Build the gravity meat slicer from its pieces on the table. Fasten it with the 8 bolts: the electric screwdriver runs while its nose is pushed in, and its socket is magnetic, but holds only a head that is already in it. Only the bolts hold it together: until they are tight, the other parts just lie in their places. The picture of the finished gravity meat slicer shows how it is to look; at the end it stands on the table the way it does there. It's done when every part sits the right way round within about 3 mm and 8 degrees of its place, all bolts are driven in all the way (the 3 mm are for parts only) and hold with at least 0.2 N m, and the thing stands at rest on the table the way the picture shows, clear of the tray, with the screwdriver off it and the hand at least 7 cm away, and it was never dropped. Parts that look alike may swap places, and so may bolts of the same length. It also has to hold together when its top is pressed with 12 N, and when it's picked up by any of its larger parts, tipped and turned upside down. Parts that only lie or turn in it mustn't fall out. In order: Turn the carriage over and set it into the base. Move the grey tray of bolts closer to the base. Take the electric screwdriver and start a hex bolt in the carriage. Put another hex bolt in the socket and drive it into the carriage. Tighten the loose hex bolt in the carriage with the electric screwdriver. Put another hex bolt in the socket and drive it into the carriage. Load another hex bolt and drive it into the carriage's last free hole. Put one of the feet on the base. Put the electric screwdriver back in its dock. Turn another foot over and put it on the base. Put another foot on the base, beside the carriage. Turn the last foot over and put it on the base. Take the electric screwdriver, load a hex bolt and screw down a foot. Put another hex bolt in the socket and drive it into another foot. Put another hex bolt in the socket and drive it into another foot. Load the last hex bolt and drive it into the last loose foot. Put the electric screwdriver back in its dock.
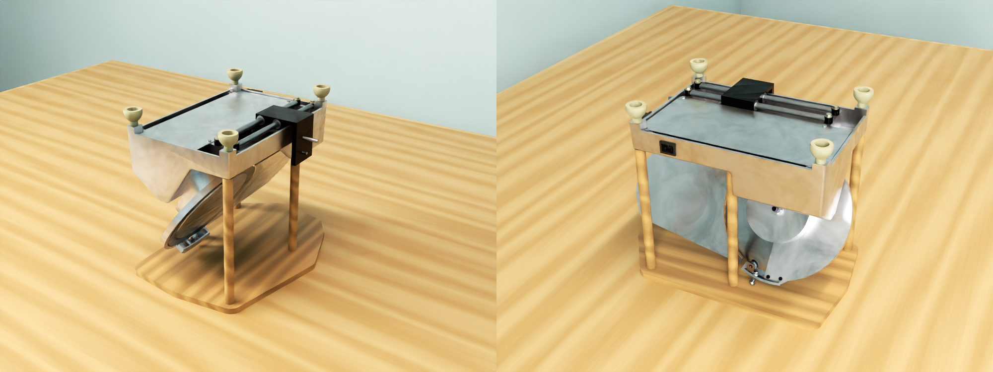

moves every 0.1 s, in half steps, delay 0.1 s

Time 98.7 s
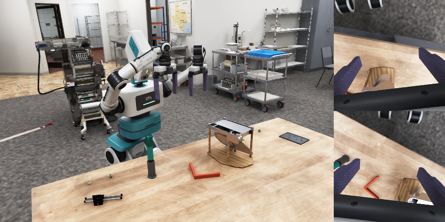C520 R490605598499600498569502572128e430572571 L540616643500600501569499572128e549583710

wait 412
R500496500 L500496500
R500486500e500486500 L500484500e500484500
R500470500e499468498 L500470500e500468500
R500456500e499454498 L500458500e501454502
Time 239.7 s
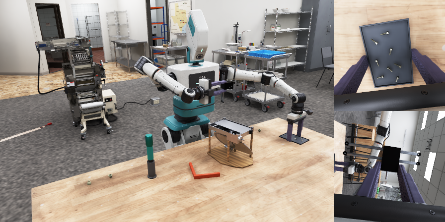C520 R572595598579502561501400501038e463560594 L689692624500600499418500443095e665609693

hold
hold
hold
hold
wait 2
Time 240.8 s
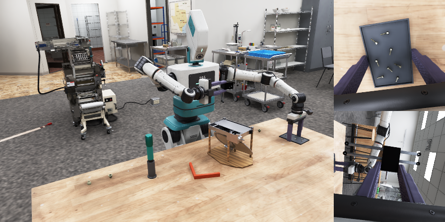C520 R572595598579502561501400501038e463560594 L689692624500600499418500443095e665609693

hold
hold
hold
hold
hold
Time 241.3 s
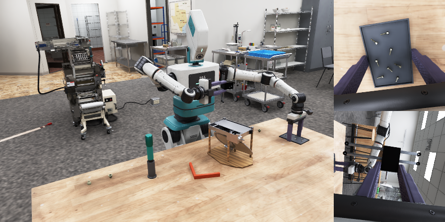C520 R572595598579502561501400501038e463560594 L689692624500600499418500443095e665609693

hold
hold
hold
hold
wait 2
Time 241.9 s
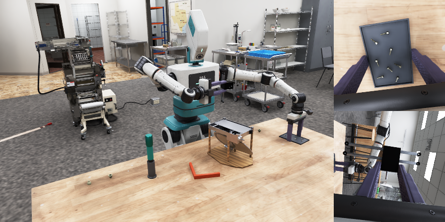C520 R572595598579502561501400501038e463560594 L689692624500600499418500443095e665609693

hold
hold
hold
hold
hold
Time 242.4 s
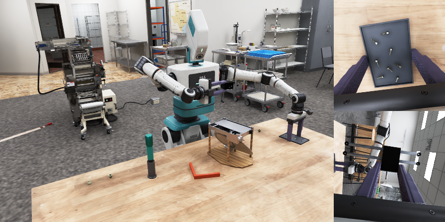C520 R572595598579502561501400501038e463560594 L689692624500600499418500443095e665609693

hold
hold
hold
hold
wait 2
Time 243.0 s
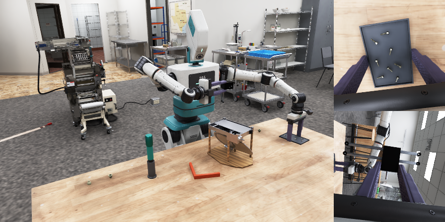C520 R572595598579502561501400501038e463560594 L689692624500600499418500443095e665609693

hold
hold
hold
hold
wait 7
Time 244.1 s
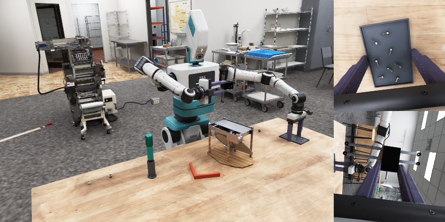C520 R572595598579502561501400501038e463560594 L689692624500600499418500443095e665609693

hold
hold
hold
hold
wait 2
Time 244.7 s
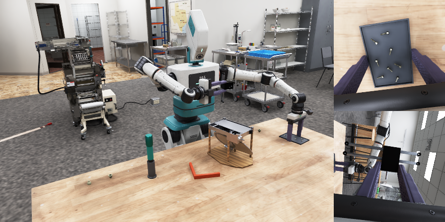C520 R572595598579502561501400501038e463560594 L689692624500600499418500443095e665609693

hold
hold
hold
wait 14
R501500497502502499500
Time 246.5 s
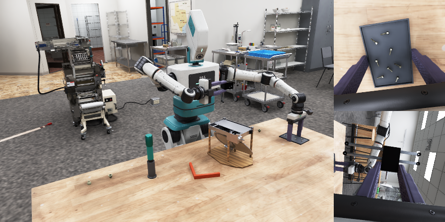C520 R572595598579502561501400501038e463560594 L689692624500600499418500443095e665609693

R505504492503506501500
R508512483503512505500e486512497
R512516474504518507500e476520496
R514520466506522506500e472526496
